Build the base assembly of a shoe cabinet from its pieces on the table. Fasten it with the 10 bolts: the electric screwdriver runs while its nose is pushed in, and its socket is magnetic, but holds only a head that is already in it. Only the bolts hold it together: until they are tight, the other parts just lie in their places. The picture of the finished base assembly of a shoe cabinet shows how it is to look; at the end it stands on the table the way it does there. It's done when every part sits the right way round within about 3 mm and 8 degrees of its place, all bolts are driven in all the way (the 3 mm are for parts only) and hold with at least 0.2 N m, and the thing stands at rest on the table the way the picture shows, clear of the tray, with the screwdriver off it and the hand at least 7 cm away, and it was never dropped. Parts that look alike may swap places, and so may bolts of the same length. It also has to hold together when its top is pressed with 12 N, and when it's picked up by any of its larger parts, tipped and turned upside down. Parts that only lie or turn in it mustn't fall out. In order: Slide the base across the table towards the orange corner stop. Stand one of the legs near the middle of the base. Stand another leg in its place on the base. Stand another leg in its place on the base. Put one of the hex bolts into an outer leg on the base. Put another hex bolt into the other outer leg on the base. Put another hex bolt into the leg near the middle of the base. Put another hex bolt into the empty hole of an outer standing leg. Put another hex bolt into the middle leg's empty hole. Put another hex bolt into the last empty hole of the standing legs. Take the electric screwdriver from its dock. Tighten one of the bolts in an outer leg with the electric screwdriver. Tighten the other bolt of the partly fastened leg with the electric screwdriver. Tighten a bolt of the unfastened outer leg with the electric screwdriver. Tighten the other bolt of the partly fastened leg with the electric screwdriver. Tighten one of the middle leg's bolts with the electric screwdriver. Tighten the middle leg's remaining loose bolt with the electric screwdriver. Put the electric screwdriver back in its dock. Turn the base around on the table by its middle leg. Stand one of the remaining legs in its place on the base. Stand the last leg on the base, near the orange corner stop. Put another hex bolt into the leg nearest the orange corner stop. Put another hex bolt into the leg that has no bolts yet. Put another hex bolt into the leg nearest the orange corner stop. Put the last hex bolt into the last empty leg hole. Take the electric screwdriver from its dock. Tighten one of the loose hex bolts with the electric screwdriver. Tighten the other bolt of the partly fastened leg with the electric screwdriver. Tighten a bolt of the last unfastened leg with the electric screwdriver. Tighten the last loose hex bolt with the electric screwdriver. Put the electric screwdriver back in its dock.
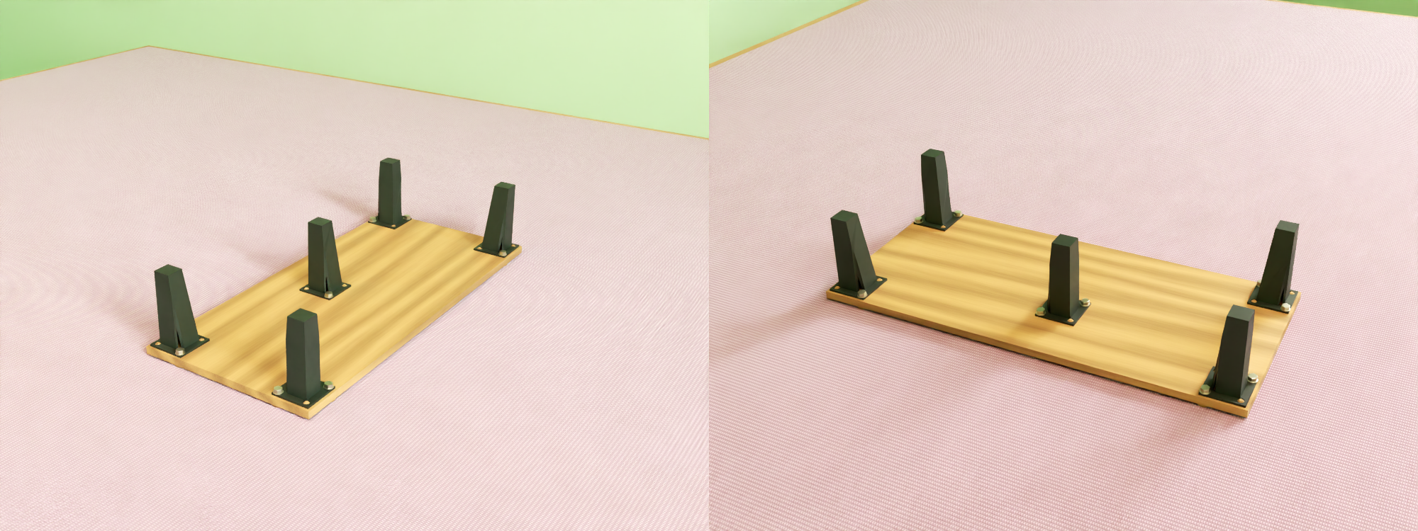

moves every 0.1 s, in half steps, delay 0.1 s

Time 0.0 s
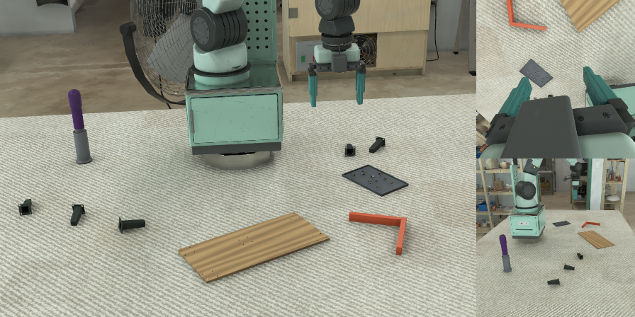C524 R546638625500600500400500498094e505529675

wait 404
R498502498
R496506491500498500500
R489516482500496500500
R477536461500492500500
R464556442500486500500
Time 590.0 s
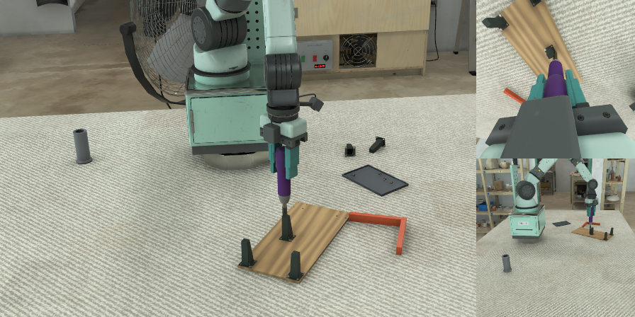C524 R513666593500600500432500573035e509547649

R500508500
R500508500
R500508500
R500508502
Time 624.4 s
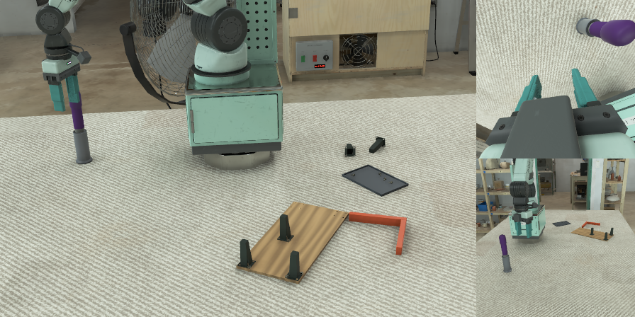C524 R378653678500600500533500594056e434535681

R520512424500458500500
R525512421500460498500
R529512420500460498500
R532512425498460500500
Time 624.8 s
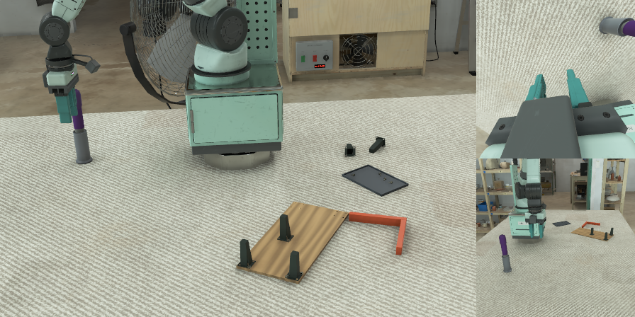C524 R382656662500600500504500600040e435536676

R534512427498460500500
R538512430498460500500
R540512430500458500500
R544514431500458500500
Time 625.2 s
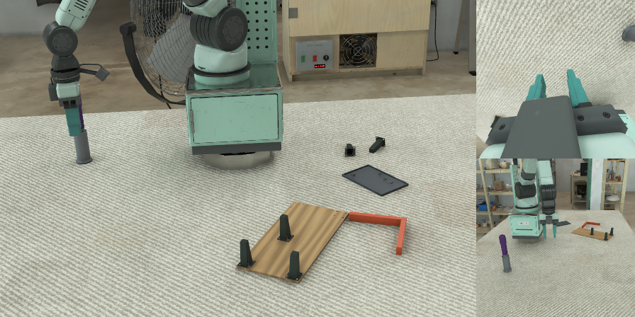C524 R389658647501600500476500597040e437537671

R545516433500460498500
R546514437498460498500
R551514436498458500500
R555514437500460500500
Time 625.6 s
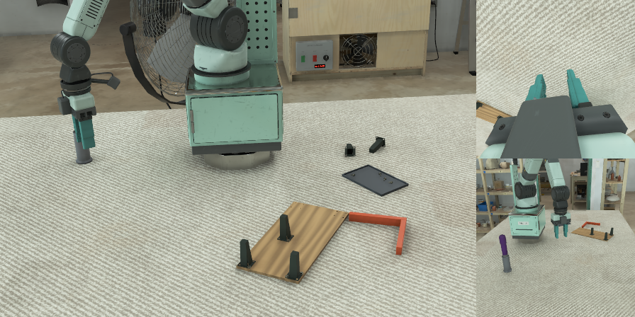C524 R398661634502600500449501586040e439539665

R556514439500460500500
R558514442500460500500
R557514446498460500500
R563514447498458498500
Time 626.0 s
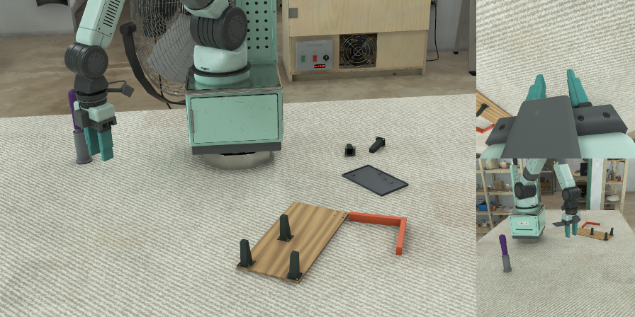C524 R410664621501600500426501568040e442541659

R563514449500460498500
R567514447500460498500
R568514450500460500500
R574512455500458500500
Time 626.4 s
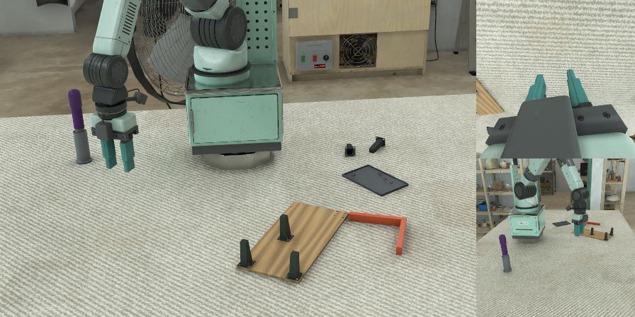C524 R423667610502600501410502544040e446543653

R575510459498458500500
R572510463498460498500
R574514463500460498500
R576516465500460500500
